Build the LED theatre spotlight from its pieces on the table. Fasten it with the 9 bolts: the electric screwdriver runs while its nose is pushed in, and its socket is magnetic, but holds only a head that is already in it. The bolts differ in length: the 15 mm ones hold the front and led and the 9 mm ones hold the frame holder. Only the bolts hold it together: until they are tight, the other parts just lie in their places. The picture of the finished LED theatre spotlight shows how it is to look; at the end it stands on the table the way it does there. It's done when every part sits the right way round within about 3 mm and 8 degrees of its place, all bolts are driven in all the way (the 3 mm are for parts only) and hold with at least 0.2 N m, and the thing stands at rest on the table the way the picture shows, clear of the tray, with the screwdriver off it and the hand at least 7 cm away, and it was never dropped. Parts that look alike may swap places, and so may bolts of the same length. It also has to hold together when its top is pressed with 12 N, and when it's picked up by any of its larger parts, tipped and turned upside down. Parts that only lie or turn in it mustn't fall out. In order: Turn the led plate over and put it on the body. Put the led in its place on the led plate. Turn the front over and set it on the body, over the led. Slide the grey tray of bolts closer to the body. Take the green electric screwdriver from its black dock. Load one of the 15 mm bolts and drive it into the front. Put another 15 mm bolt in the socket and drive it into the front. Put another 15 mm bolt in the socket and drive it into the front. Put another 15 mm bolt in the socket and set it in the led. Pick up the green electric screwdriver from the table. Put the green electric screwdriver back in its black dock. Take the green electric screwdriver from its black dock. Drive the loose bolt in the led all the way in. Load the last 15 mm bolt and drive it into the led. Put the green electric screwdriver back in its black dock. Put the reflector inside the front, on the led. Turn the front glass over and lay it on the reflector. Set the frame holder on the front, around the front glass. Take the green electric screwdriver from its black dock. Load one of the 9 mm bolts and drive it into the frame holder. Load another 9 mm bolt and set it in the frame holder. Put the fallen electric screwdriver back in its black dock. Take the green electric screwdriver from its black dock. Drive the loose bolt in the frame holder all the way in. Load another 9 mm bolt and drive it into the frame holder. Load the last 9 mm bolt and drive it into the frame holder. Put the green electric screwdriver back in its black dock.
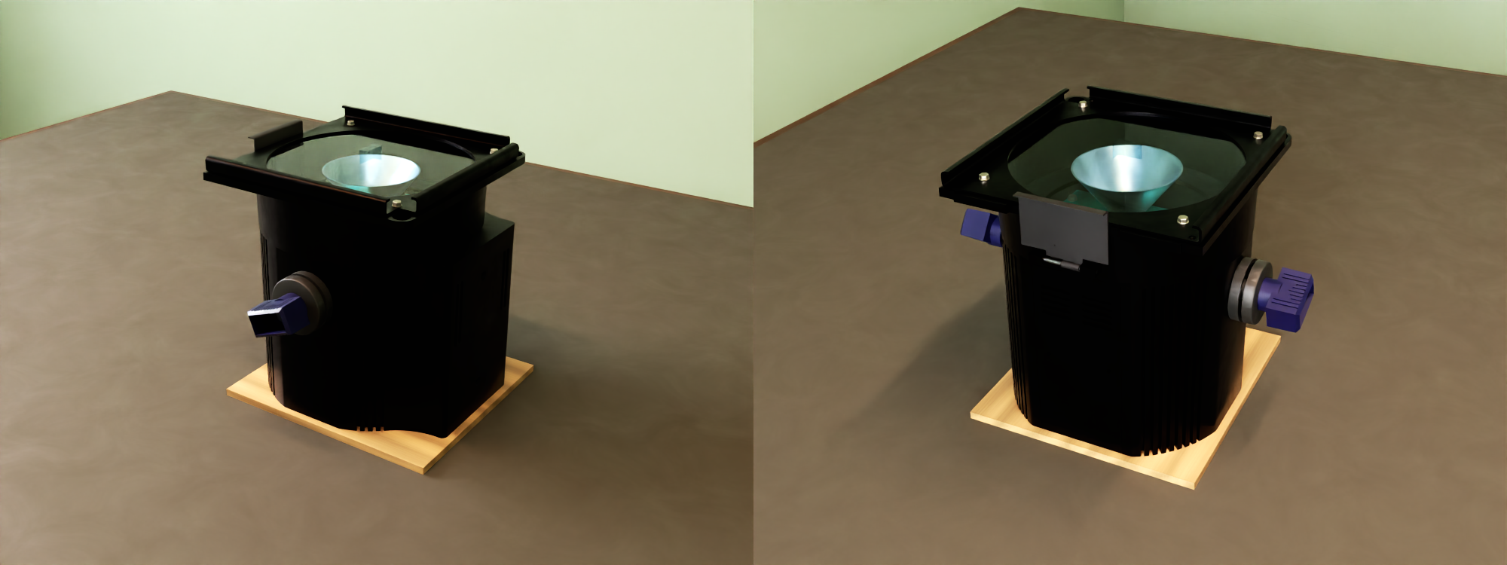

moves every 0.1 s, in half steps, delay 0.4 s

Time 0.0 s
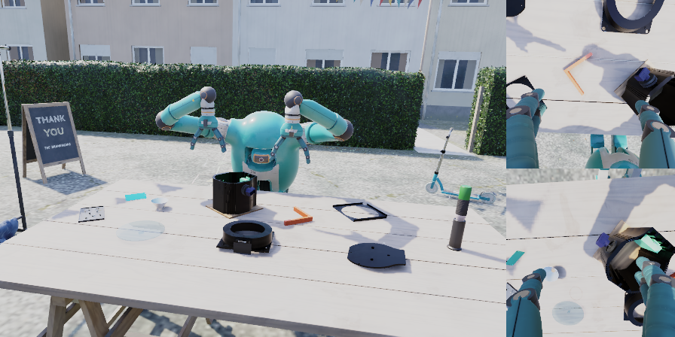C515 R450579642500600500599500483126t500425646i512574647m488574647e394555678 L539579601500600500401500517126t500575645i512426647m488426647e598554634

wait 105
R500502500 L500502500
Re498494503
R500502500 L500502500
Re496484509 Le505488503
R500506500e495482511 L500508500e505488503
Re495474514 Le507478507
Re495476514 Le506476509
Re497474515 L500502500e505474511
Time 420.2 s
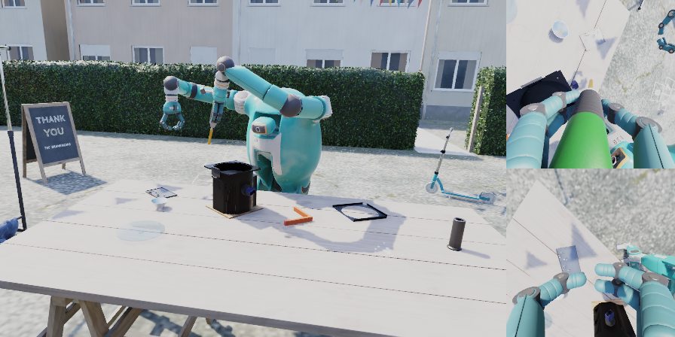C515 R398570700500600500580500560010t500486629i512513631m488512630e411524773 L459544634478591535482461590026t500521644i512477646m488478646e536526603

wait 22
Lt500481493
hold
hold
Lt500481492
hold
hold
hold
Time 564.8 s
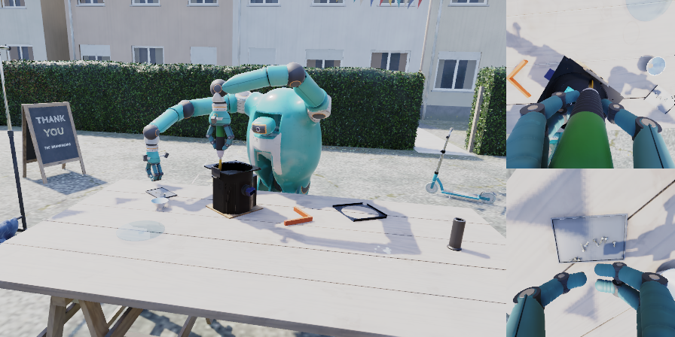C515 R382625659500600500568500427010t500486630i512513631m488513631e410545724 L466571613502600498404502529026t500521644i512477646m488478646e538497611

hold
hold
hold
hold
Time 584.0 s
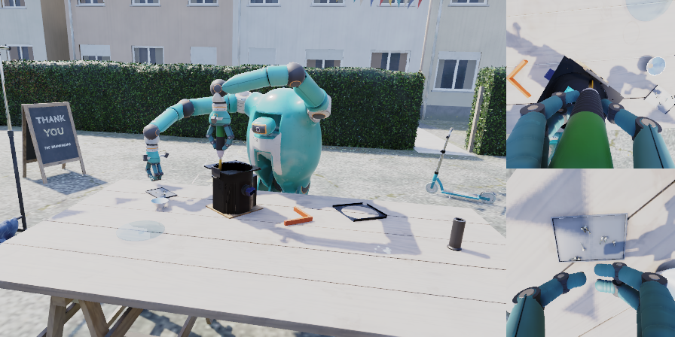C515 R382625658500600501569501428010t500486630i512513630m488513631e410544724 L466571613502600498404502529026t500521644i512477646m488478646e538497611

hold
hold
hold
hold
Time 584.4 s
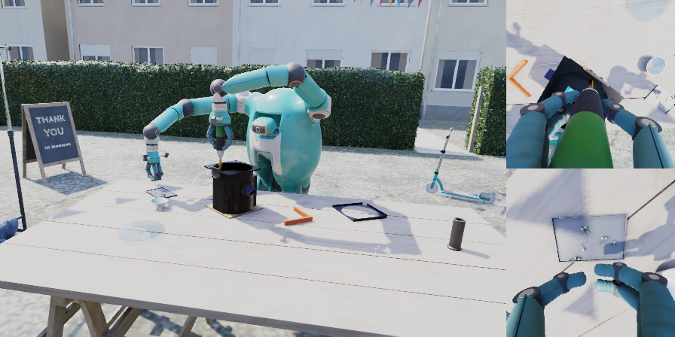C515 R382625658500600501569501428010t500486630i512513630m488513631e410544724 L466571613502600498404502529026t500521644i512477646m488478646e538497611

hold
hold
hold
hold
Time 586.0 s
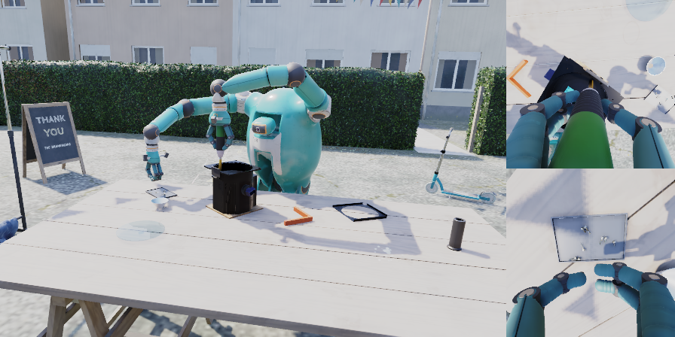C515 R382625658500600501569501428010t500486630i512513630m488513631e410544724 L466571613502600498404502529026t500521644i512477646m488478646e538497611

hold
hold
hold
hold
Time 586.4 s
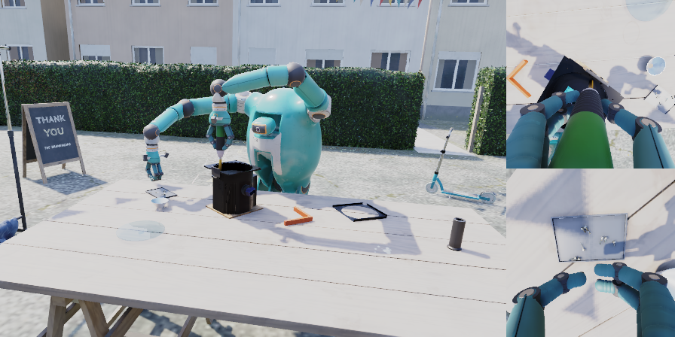C515 R382625658500600501569501428010t500486630i512513630m488513631e410544724 L466571613502600498404502529026t500521644i512477646m488478646e538497611

hold
hold
hold
hold
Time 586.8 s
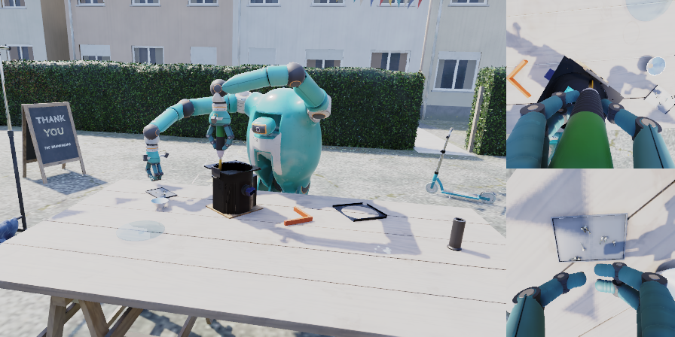C515 R382625658500600501569501428010t500486630i512513630m488513631e410544724 L466571613502600498404502529026t500521644i512477646m488478646e538497611

hold
hold
hold
hold
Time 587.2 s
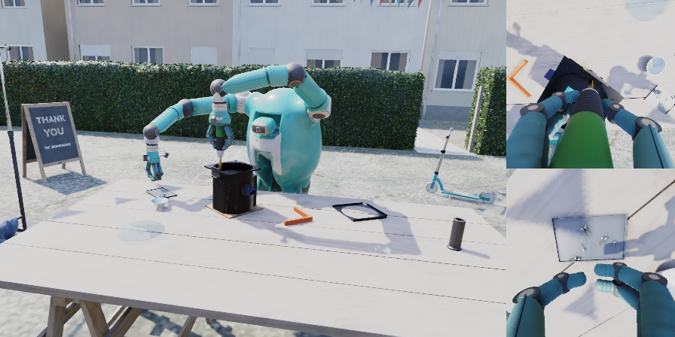C515 R382625658500600501569501428010t500486630i512513630m488513631e410544724 L466571613502600498404502529026t500521644i512477646m488478646e538497611

hold
hold
hold
hold
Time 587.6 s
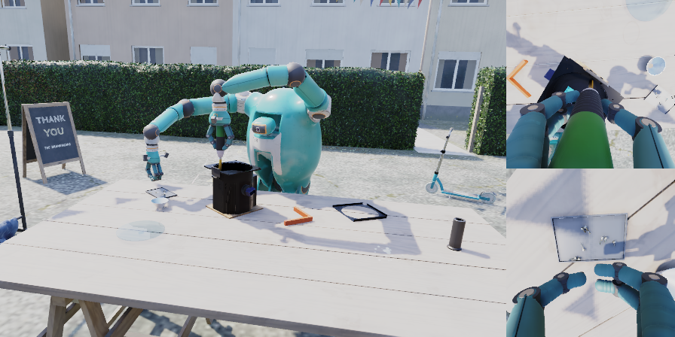C515 R382625658500600501569501428010t500486630i512513630m488513631e410544724 L466571613502600498404502529026t500521644i512477646m488478646e538497611

hold
hold
hold
hold
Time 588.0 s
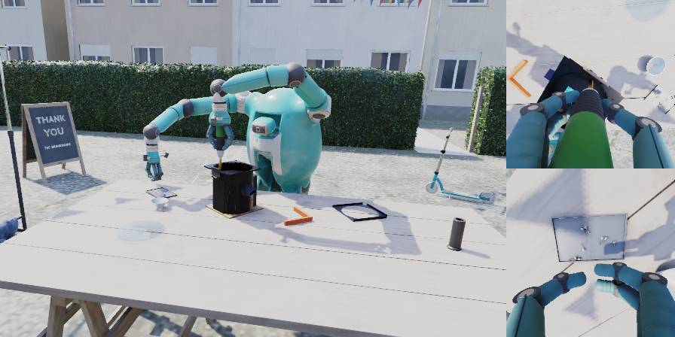C515 R382625658500600501569501428010t500486630i512513630m488513631e410544724 L466571613502600498404502529026t500521644i512477646m488478646e538497611

hold
hold
hold
hold
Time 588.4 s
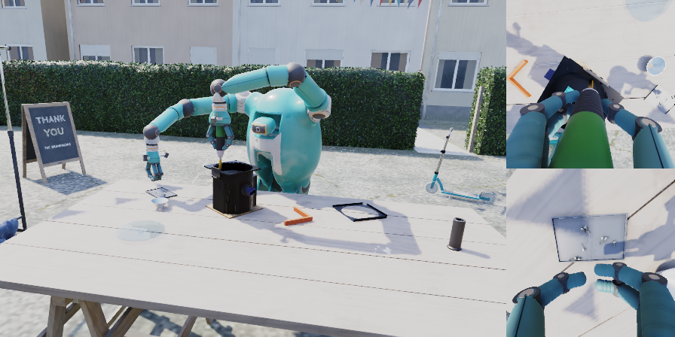C515 R382625658500600501569501428010t500486630i512513630m488513631e410544724 L466571613502600498404502529026t500521644i512477646m488478646e538497611

hold
hold
hold
hold
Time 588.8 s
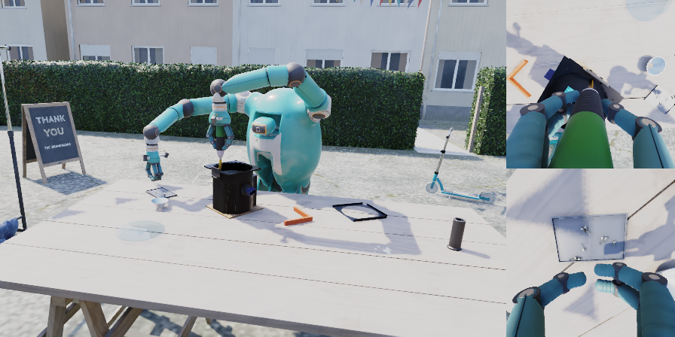C515 R382625658500600501569501428010t500486630i512513630m488513631e410544724 L466571613502600498404502529026t500521644i512477646m488478646e538497611

hold
hold
hold
hold
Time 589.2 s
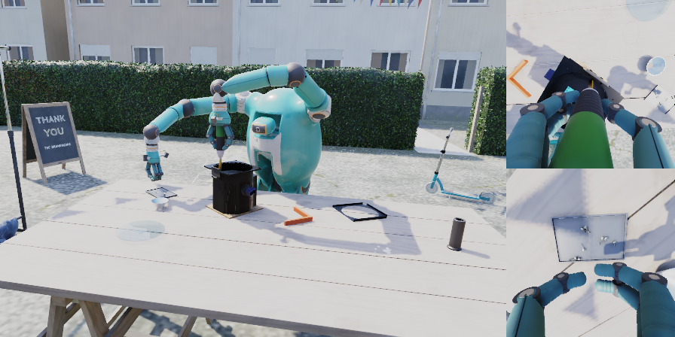C515 R382625658500600501569501428010t500486630i512513630m488513631e410544724 L466571613502600498404502529026t500521644i512477646m488478646e538497611

hold
hold
hold
hold
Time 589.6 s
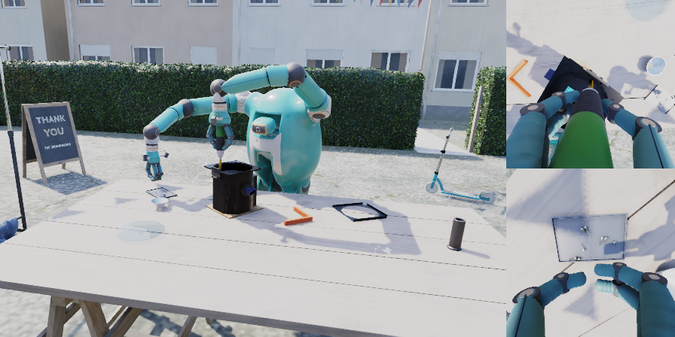C515 R382625658500600501569501428010t500486630i512513630m488513631e410544724 L466571613502600498404502529026t500521644i512477646m488478646e538497611

hold
hold
hold
hold
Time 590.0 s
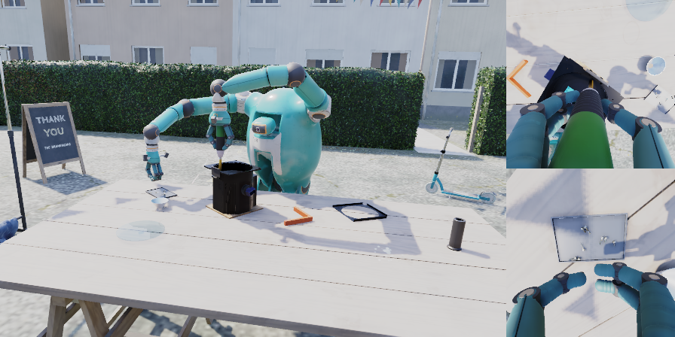C515 R382625658500600501569501428010t500486630i512513630m488513631e410544724 L466571613502600498404502529026t500521644i512477646m488478646e538497611

hold
hold
hold
hold
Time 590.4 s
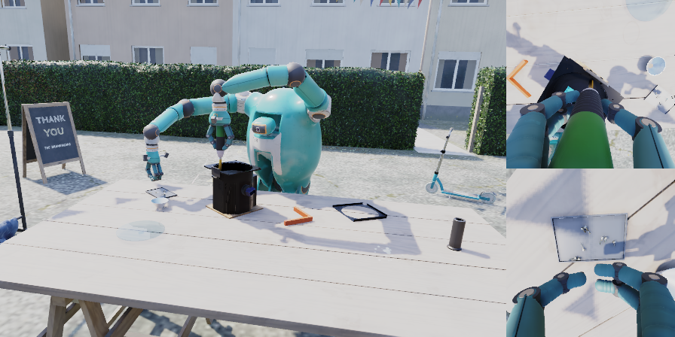C515 R382625658500600501569501428010t500486630i512513630m488513631e410544724 L466571613502600498404502529026t500521644i512477646m488478646e538497611

hold
hold
hold
hold
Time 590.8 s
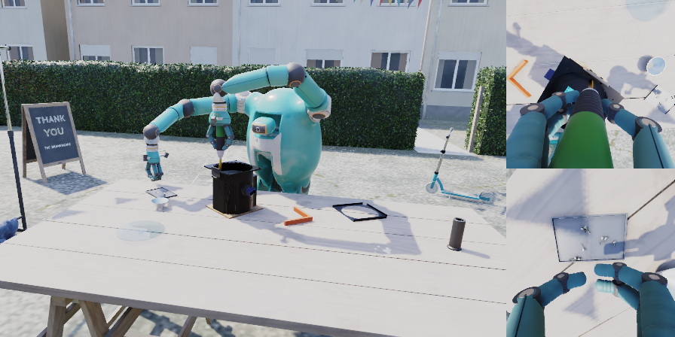C515 R382625658500600501569501428010t500486630i512513630m488513631e410544724 L466571613502600498404502529026t500521644i512477646m488478646e538497611

hold
hold
hold
hold
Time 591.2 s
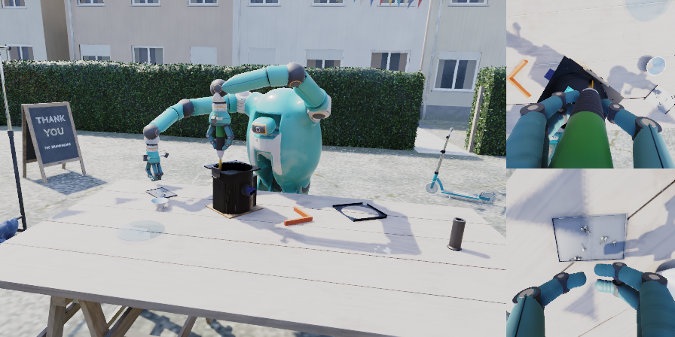C515 R382625658500600501569501428010t500486630i512513630m488513631e410544724 L466571613502600498404502529026t500521644i512477646m488478646e538497611

hold
hold
hold
hold
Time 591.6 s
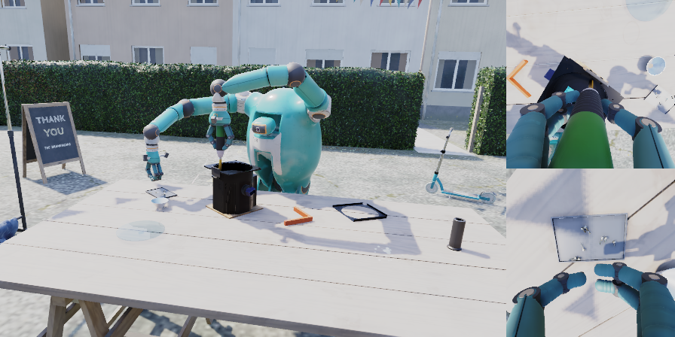C515 R382625658500600501569501428010t500486630i512513630m488513631e410544724 L466571613502600498404502529026t500521644i512477646m488478646e538497611

hold
hold
hold
hold
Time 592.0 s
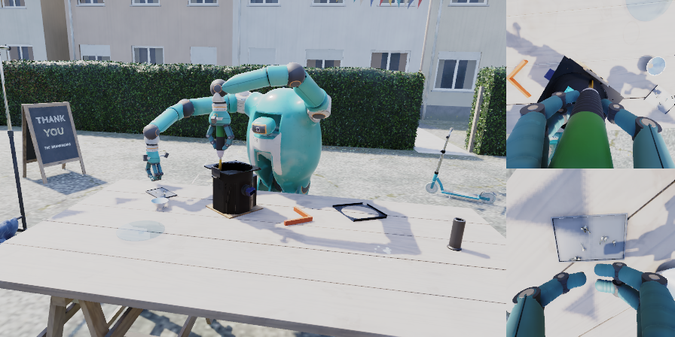C515 R382625658500600501569501428010t500486630i512513630m488513631e410544724 L466571613502600498404502529026t500521644i512477646m488478646e538497611

hold
hold
hold
hold
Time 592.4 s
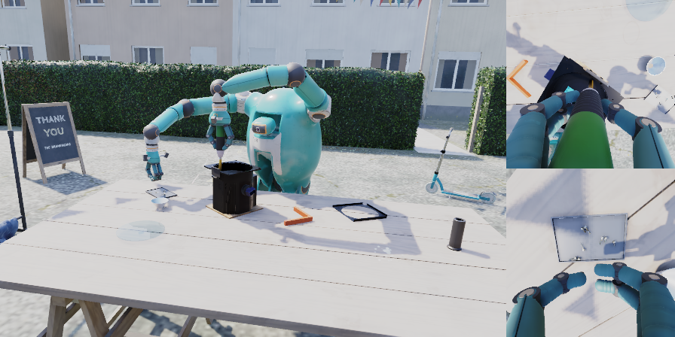C515 R382625658500600501569501428010t500486630i512513630m488513631e410544724 L466571613502600498404502529026t500521644i512477646m488478646e538497611

hold
hold
hold
hold
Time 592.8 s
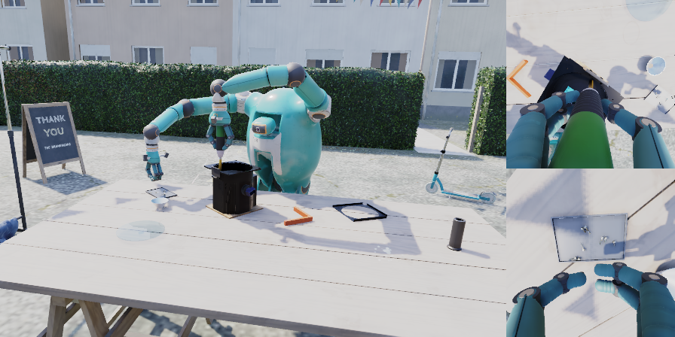C515 R382625658500600501569501428010t500486630i512513630m488513631e410544724 L466571613502600498404502529026t500521644i512477646m488478646e538497611

hold
R500500500500510500500
R500502503500530500500
R502504504500556500500
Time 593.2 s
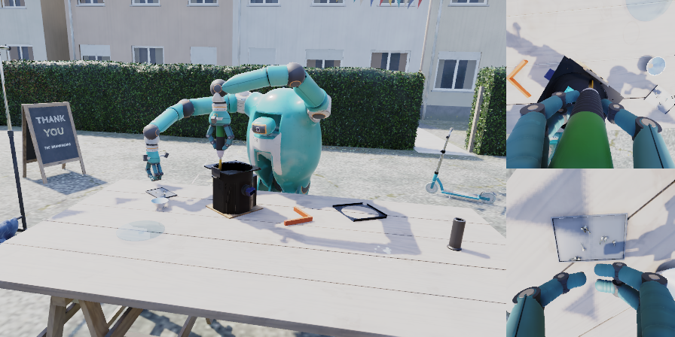C515 R382625658500600501569501428010t500486630i512513630m488513631e410544724 L466571613502600498404502529026t500521644i512477646m488478646e538497611

R503506507500582500500
R503506507500598500500e498494506
R503506507500604500500
R503504507499604502500
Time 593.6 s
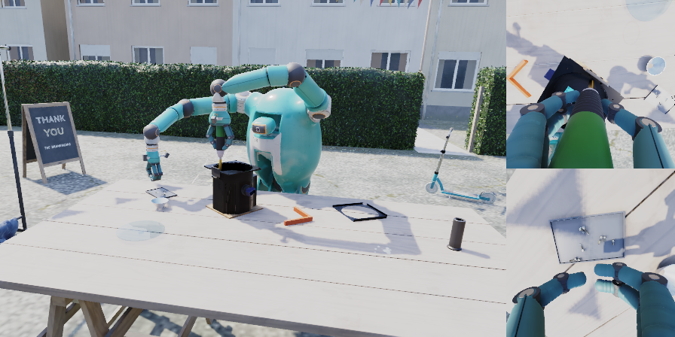C515 R382625658500600501561501421010t500486630i512513630m488513631e410544724 L466571613502600498404502529026t500521644i512477646m488478646e538497611

R504506508500604500500
R504504508500604500500e498496506
R501504508500604500500
R501504508500604500500
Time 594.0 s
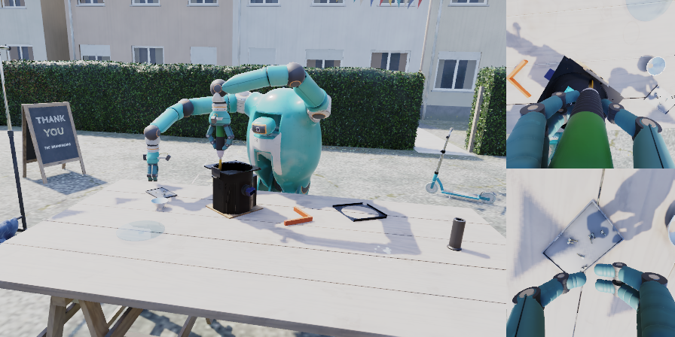C515 R383626660500600501497501400010t500486630i512513630m488513631e410544725 L466571613502600498404502529026t500521644i512477646m488478646e538497611

R504508508500604500500
R503506507500604500500e498494506
R503506507500604500500
R503504507502604501500
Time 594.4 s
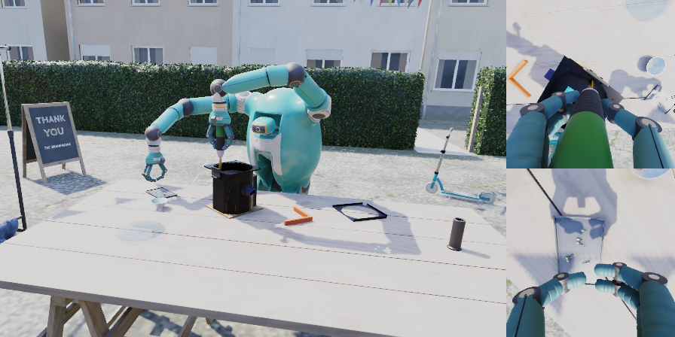C515 R384626662500600501427501431010t500486630i512513630m488513631e409543727 L466571613502600498404502529026t500521644i512477646m488478646e538497611

R504506508502604501500
R504504508500604500500e497494508
R501506508500604500500
R501506506500600500500
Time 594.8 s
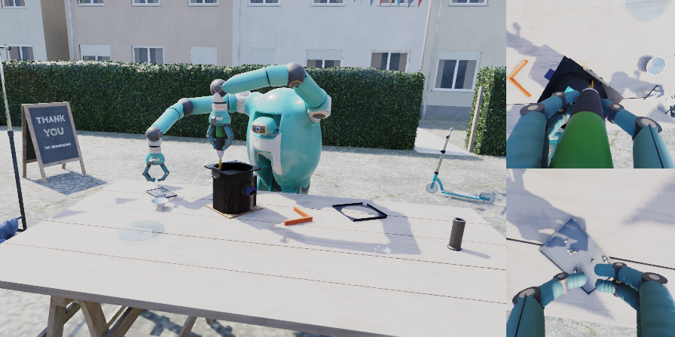C515 R385628663501600501400501503010t500486630i512513630m488513631e409543729 L466571613502600498404502529026t500521644i512477646m488478646e538497611

R504512505500592500500
R504524505500574500500
R502540504500544500500e503514492
R499548502502520501500
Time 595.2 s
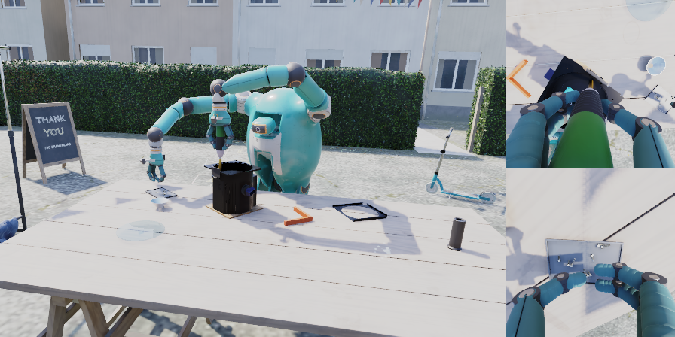C515 R385629665501600501424500565010t500486630i512513630m488513631e408543730 L466571613502600498404502529026t500521644i512477646m488478646e538497611

R498544499500508500500
R500534500500502500500
R500516500
hold
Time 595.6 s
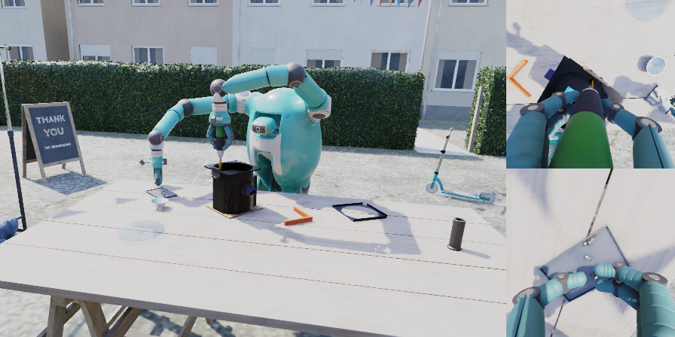C515 R386634666501600500478500598010t500486630i512513630m488513631e409545730 L466571613502600498404502529026t500521644i512477646m488478646e538497611

hold
hold
hold
hold
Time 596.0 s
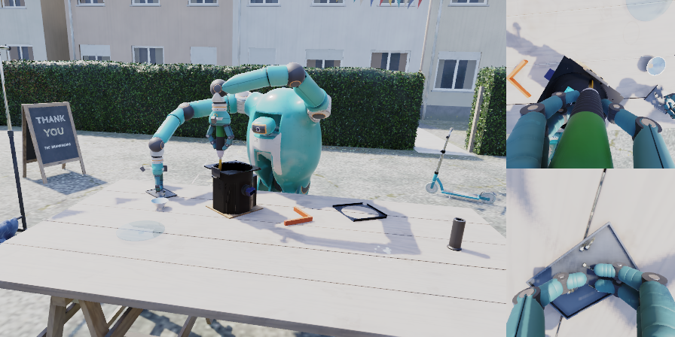C515 R386641666501600501481500598010t500486630i512513630m488513631e410549728 L466571613502600498404502529026t500521644i512477646m488478646e538497611

hold
hold
hold
hold
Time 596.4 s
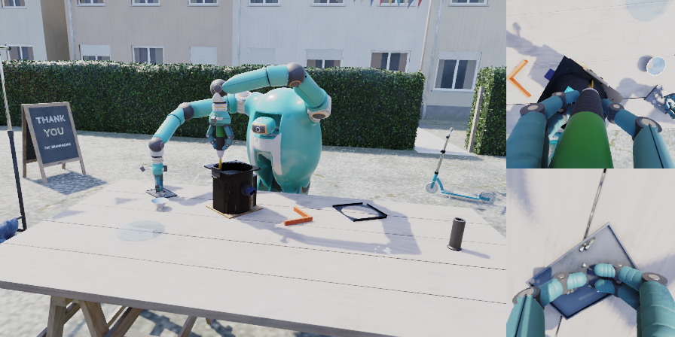C515 R386641666501600501481500598010t500486630i512513630m488513631e410549728 L466571613502600498404502529026t500521644i512477646m488478646e538497611

hold
hold
hold
hold
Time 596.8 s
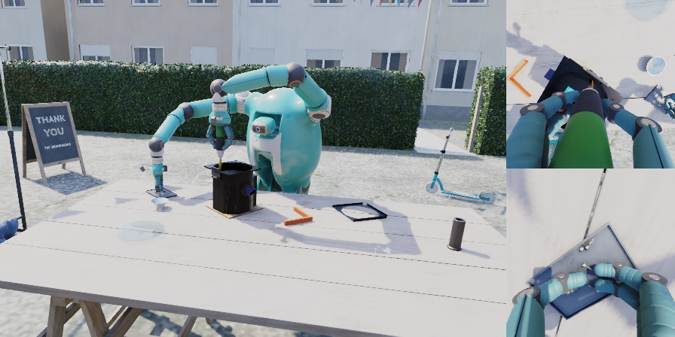C515 R386641666501600501481500598010t500486630i512513630m488513631e410549728 L466571613502600498404502529026t500521644i512477646m488478646e538497611

hold
hold
hold
hold
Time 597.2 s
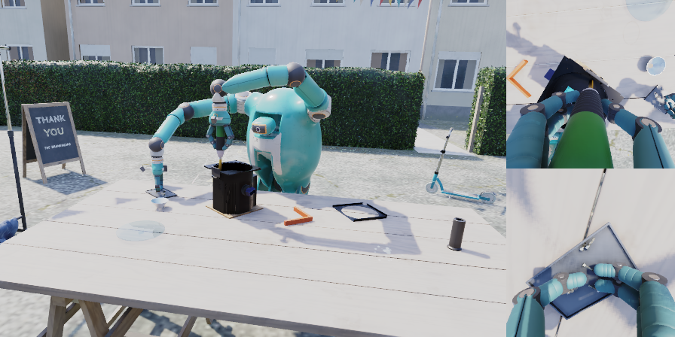C515 R386641666501600501481500598010t500486630i512513630m488513631e410549728 L466571613502600498404502529026t500521644i512477646m488478646e538497611

hold
hold
hold
hold
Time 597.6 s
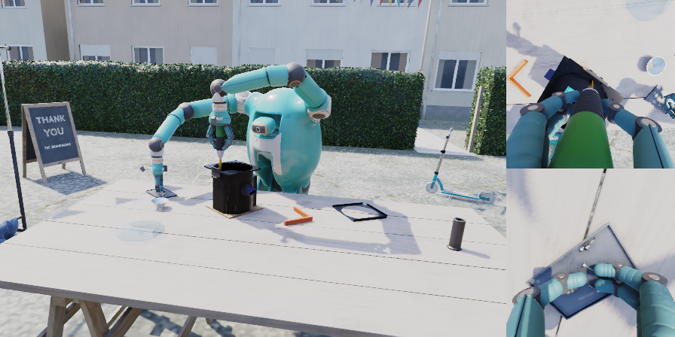C515 R386641666501600501481500598010t500486630i512513630m488513631e410549728 L466571613502600498404502529026t500521644i512477646m488478646e538497611

hold
hold
hold
hold
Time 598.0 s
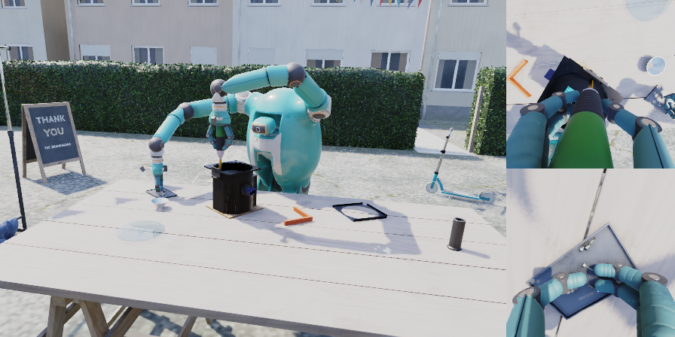C515 R386641666501600501481500598010t500486630i512513630m488513631e410549728 L466571613502600498404502529026t500521644i512477646m488478646e538497611

hold
hold
hold
hold
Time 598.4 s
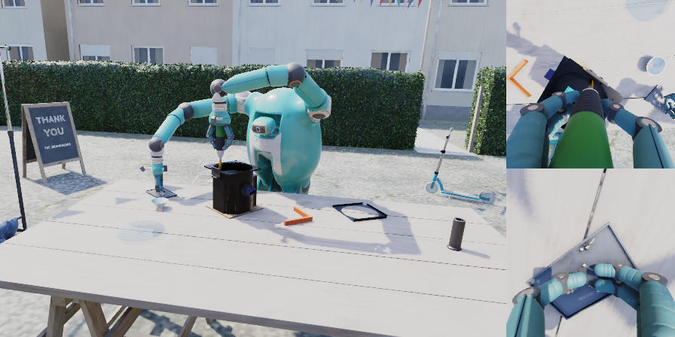C515 R386641666501600501481500598010t500486630i512513630m488513631e410549728 L466571613502600498404502529026t500521644i512477646m488478646e538497611

hold
hold
hold
hold
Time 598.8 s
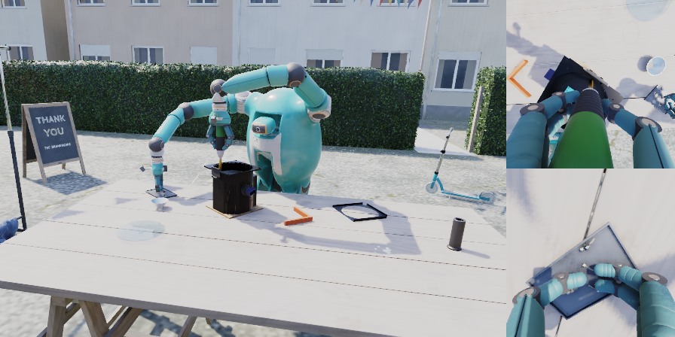C515 R386641666501600501481500598010t500486630i512513630m488513631e410549728 L466571613502600498404502529026t500521644i512477646m488478646e538497611

hold
hold
hold
hold
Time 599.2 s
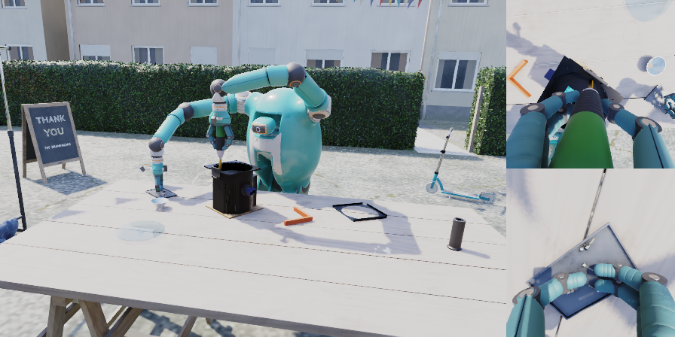C515 R386641666501600501481500598010t500486630i512513630m488513631e410549728 L466571613502600498404502529026t500521644i512477646m488478646e538497611

hold
hold
hold
hold
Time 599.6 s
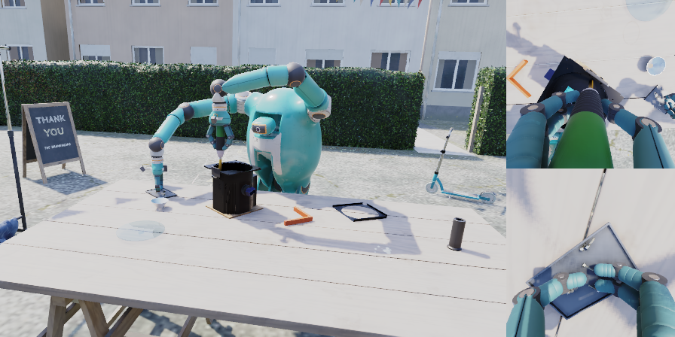C515 R386641666501600501481500598010t500486630i512513630m488513631e410549728 L466571613502600498404502529026t500521644i512477646m488478646e538497611

hold
hold
hold
hold
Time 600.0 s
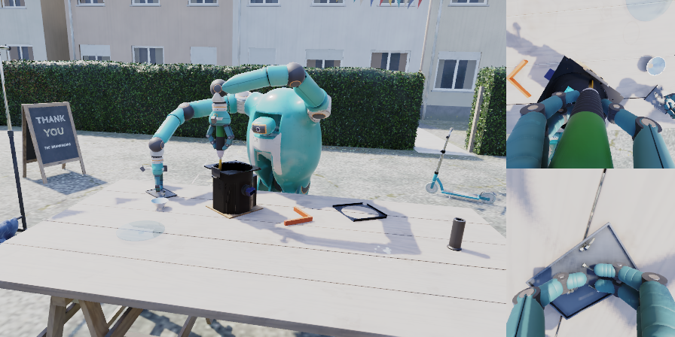C515 R386641666501600501481500598010t500486630i512513630m488513631e410549728 L466571613502600498404502529026t500521644i512477646m488478646e538497611

hold
hold
hold
hold
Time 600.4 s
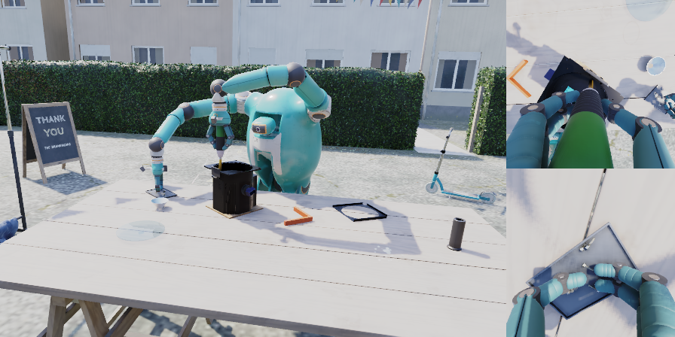C515 R386641666501600501481500598010t500486630i512513630m488513631e410549728 L466571613502600498404502529026t500521644i512477646m488478646e538497611

hold
hold
hold
hold
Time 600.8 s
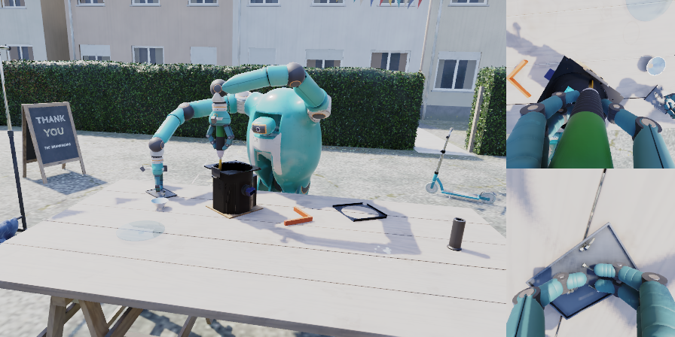C515 R386641666501600501481500598010t500486630i512513630m488513631e410549728 L466571613502600498404502529026t500521644i512477646m488478646e538497611

R498504499
R500508497
R501512498
R501512498
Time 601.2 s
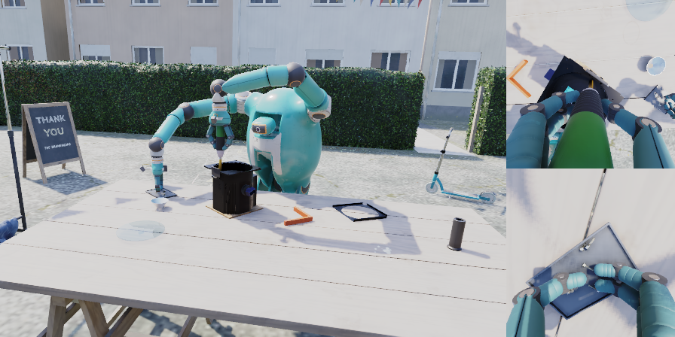C515 R386641666501600501481500598010t500486630i512513630m488513631e410549728 L466571613502600498404502529026t500521644i512477646m488478646e538497611

R500510500
R500508500
R499506502
hold
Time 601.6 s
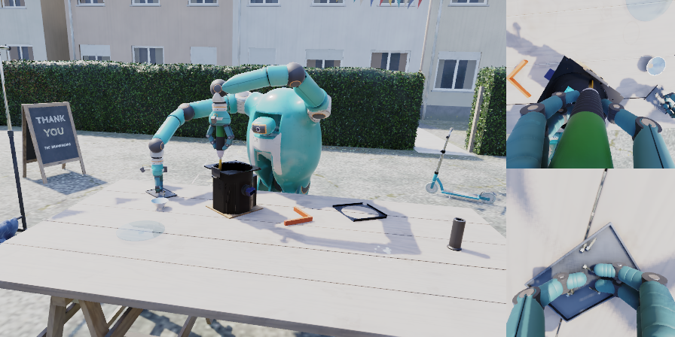C515 R386642666501600501481500598010t500486630i512513630m488513631e410550728 L466571613502600498404502529026t500521644i512477646m488478646e538497611

hold
Rt500501500m500499500
R499506502t500503499i500498499m500498499 Li500518494
Rt500505498i500497499m500496499
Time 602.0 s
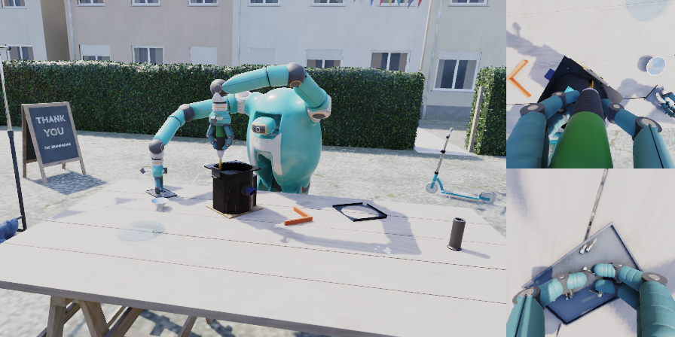C515 R386644666501600500481500598010t500486629i512513630m488513631e410551727 L467571613502600498404502529026t500521644i512477646m488478646e538497611

Rt500505498i500496499m500496499
hold
Rt500503499
Ri500498500m500498500
